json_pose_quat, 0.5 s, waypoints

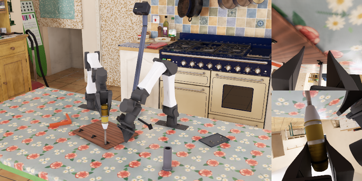R 470 98 942, 65 59 -48, -68 74 -1, 36. L 378 170 783, 27 -44 -86, 83 55 -2, 55. Camera 1764 1012 1600, -83 -47 -32, -49 87 -1
{"right": {"position": [0.470, 0.098, 0.942], "rotation": [0.476, -0.316, 0.801, 0.179], "gripper": 0.036}, "left": {"position": [0.378, 0.170, 0.783], "rotation": [0.231, 0.453, 0.850, -0.136], "gripper": 0.055}}

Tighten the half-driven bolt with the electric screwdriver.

{"right": {"position": [0.471, 0.101, 0.956], "rotation": [0.483, -0.313, 0.797, 0.183], "gripper": 0.026}}
